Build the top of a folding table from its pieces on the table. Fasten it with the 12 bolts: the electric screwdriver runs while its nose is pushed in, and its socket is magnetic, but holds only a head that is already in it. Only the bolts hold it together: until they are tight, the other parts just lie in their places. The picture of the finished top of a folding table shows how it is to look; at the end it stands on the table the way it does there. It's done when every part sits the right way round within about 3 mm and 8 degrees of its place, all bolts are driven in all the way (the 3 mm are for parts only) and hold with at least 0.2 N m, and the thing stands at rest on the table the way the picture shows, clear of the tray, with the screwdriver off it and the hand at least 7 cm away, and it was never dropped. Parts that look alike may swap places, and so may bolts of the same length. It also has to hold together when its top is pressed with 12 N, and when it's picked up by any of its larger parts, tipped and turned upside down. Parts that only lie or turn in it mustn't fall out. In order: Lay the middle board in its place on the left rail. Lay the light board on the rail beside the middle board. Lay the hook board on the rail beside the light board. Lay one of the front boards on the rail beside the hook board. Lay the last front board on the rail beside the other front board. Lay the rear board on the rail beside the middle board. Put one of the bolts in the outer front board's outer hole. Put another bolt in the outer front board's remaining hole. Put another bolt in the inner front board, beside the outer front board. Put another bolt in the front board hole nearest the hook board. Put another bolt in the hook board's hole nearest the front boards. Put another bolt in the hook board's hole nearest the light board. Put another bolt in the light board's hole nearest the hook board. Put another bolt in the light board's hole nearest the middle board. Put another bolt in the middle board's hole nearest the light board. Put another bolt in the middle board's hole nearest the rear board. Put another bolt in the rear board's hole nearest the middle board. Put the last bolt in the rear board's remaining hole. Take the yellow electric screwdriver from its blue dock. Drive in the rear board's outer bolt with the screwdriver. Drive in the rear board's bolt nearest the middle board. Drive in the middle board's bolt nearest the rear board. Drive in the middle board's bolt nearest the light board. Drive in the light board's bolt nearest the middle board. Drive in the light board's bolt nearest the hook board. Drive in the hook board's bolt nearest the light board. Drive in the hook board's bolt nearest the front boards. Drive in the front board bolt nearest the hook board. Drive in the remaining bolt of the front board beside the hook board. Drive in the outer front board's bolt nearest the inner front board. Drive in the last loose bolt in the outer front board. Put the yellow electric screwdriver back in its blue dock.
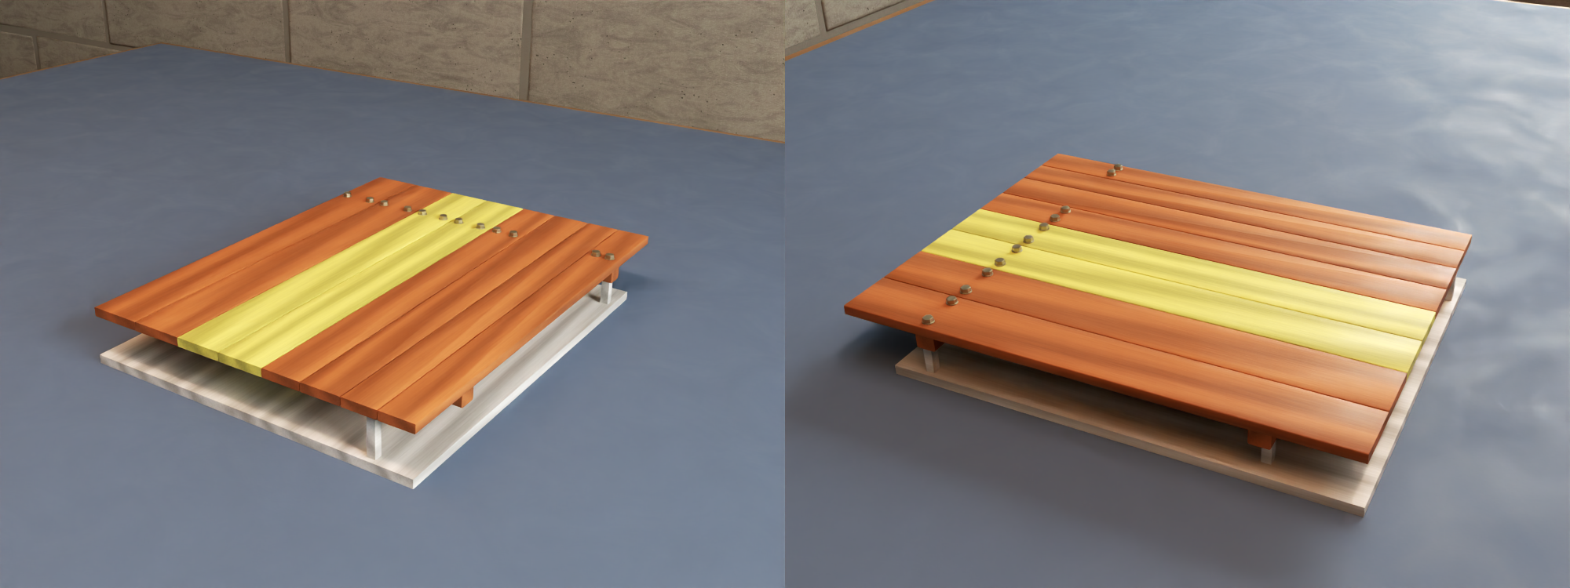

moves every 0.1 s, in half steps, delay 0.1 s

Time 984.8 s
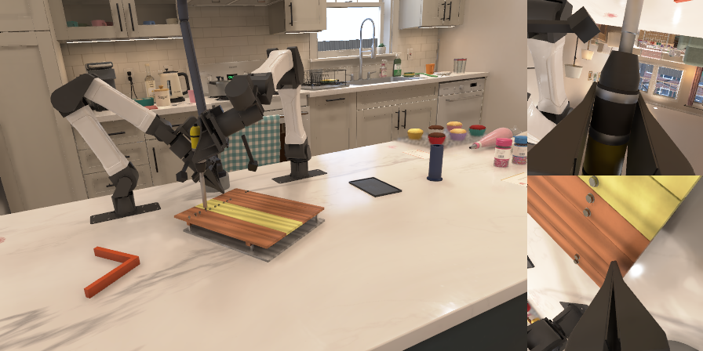C517 R465586510570572500429570509000 L450553476408538493508501400032

L493482501494502504500
L495490502497500501500
L496498505500500500500
L497498507
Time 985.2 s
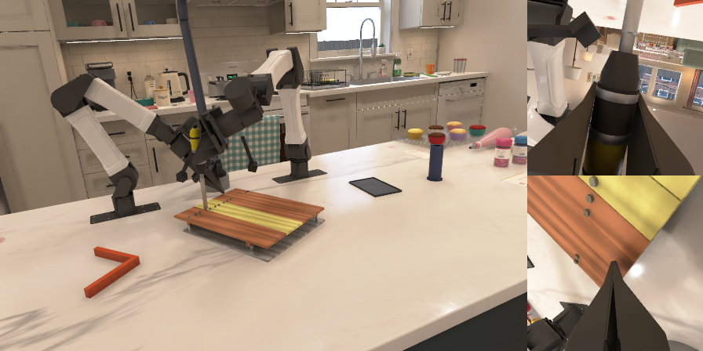C517 R465586510570572500429570509000 L449554476408539493508502400032

L495500507
L495504502503500499500
L496506498505500498500
L499502497
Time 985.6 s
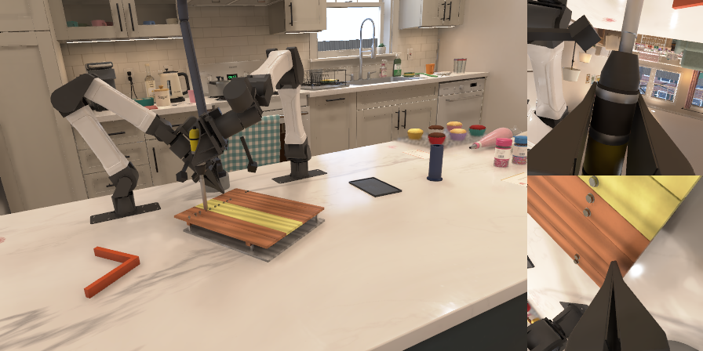C517 R465586510570572500429570509000 L449555476409540492509502400032

L503500499504502502500
L506496502501502503500
L507494505
L506494507
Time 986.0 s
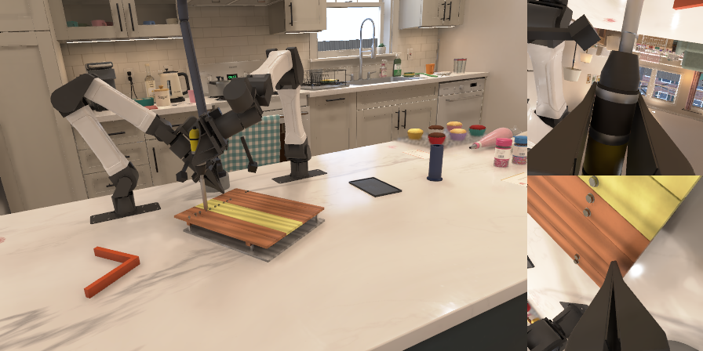C517 R465586510570572500429570509000 L450555476408540493509502400032

L503494508499500502500
L501496509
L499496508502500501500
L498500499
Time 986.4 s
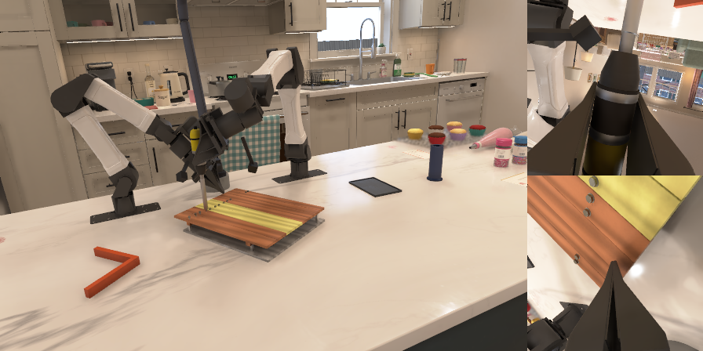C517 R465586510570572500429570509000 L450555476408539493508502400032

L501506498505498498500
L504514500508498497500
L509524504511498494500
L510532506512496492500
L510538508515496491500
L510540508
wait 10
L513544510515496489500
L514554512519494486500
L519568517522494483500
L525582517526492478500
L527592524532490476500
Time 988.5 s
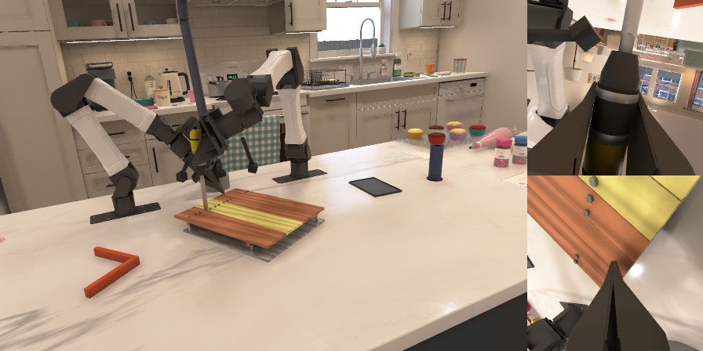C517 R465586510570572500429570509000 L450556476409540493508502400032

L533600525535488473500
L532606528536488472500
hold
L535606525
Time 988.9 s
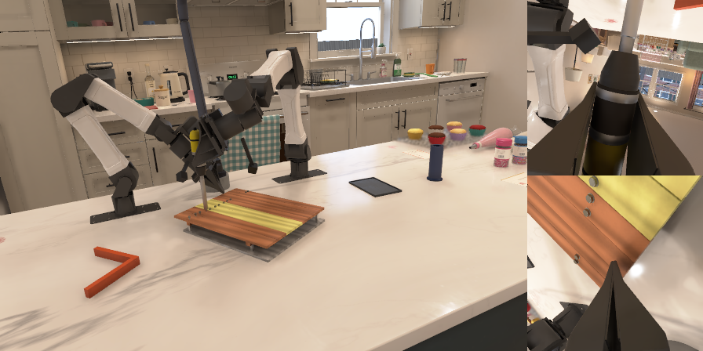C517 R465586510570572500429570509000 L450556476409541493508502400032

hold
hold
hold
L534606527
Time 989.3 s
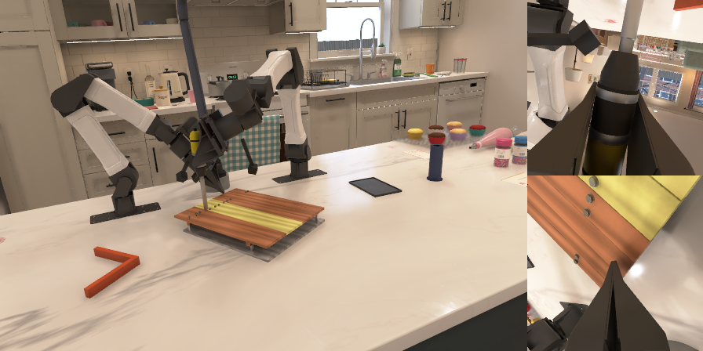C517 R465586510570572500429570509000 L450557476409540493508502400032

hold
hold
hold
L534606527
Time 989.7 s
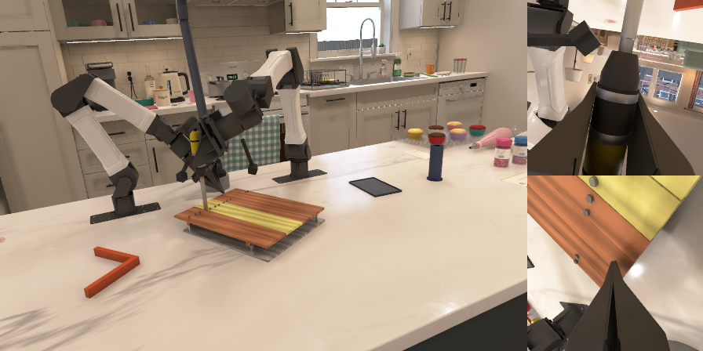C517 R465586510570572500429570509000 L450557476409540493508502400032

L535608525
hold
hold
hold
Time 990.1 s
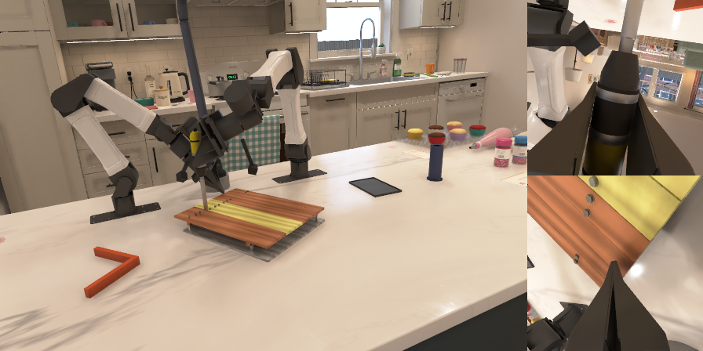C517 R465586510570572500429570509000 L450557476409540493508502400032

hold
L534608527538488472500
L537610526
L534610527
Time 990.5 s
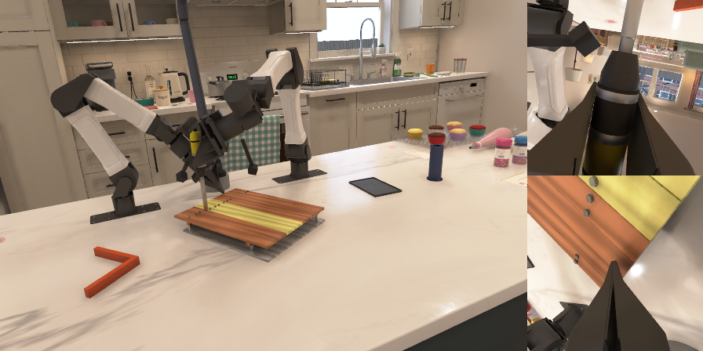C517 R465586510570572500429570509000 L450557476409540493508502400032

L534610527
L535610525
hold
L536610528
